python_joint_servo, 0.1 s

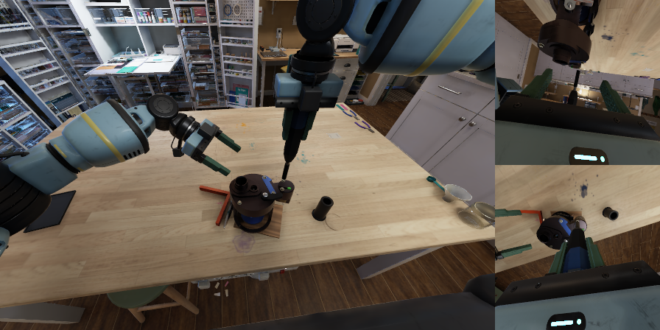R joints 143 33 -96 94 112 -96 69, 504 -151 326, 0 0 -100, -12 -99 0, 32. L joints 110 25 -82 73 133 -71 108, 547 0 224, -30 -77 -56, 93 -36 0, 90. Torso joints 396. Base. Head -6 45. Camera 199 -9 543, 70 -8 -71, -11 -99 0
right.servo_j([2.487, 0.571, -1.669, 1.648, 1.946, -1.679, 1.196])
right.gripper.move(0.032)
left.servo_j([1.917, 0.430, -1.423, 1.266, 2.329, -1.234, 1.881])
left.gripper.move(0.090)
torso.move(0.396)
base.move(0.000, 0.000, 0.000)
head.move(-0.110, 0.784)

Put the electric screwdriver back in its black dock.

right.servo_j([2.493, 0.567, -1.664, 1.638, 1.952, -1.689, 1.193])
right.gripper.move(0.001)
left.servo_j([1.917, 0.431, -1.423, 1.269, 2.328, -1.232, 1.883])
